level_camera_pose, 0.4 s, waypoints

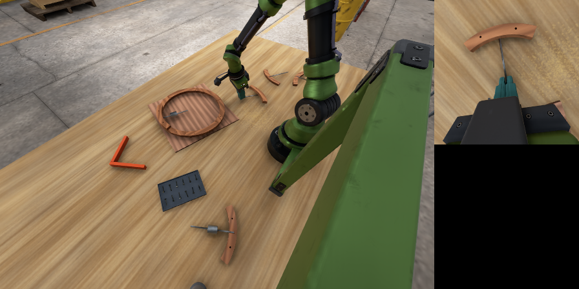R 121 504 621, 29 95 12, 38 0 -93, 4. Camera 534, 0 83 55, 100 0 0
R530626405529595512538500407004

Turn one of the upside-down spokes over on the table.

R530629405524597510538500408006
